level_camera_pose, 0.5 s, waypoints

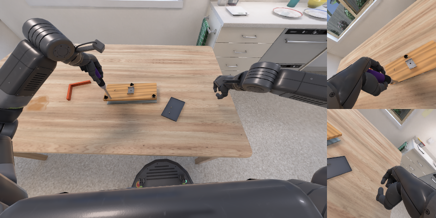R 261 417 351, 0 100 0, -6 0 100, 2, tips 18 34 107, 18 60 108, 7 43 74, -10 40 66, -21 39 60. L -291 346 384, -2 100 -7, 19 -6 -98, 23, tips 16 -28 124, 24 -64 125, 5 -66 124, -10 -43 56, -22 -42 50. Base. Head -3 53. Camera 560, 0 84 54, 100 0 0
R565604338500600500494500600002t500500500i500500500m500500500r500500500l500500500 L427586346498600493519494402023t500500500i500500500m500500500r500500500l500500500 B500500500 E500500

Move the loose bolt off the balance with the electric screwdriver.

R565604338499600500494500600003t500501500i499501500m500500499 L424583356499600492518493402009t502479493i499510497m501511495 B500501500 E499500
